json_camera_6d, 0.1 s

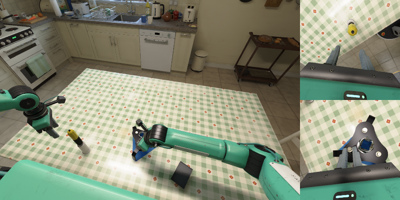R -55 231 714, -44 41 80, 50 -63 59, 13. L -433 139 594, 0 70 72, 49 62 -61, 52. Head 14 46. Camera 800, 0 -69 -72
{"right": {"position": [-0.055, 0.231, 0.714], "rotation": [-0.744, -0.664, -0.073, 0.502, -0.628, 0.595], "gripper": 0.013}, "left": {"position": [-0.433, 0.139, 0.594], "rotation": [0.872, -0.350, 0.341, 0.489, 0.624, -0.609], "gripper": 0.052}, "head": [0.245, 0.803]}

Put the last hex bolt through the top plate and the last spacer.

{"right": {"position": [-0.054, 0.233, 0.716], "rotation": [-0.696, -0.702, -0.147, 0.502, -0.623, 0.599], "gripper": 0.000}, "left": {"position": [-0.433, 0.139, 0.594], "rotation": [0.872, -0.350, 0.342, 0.489, 0.624, -0.610], "gripper": 0.052}, "head": [0.245, 0.803]}
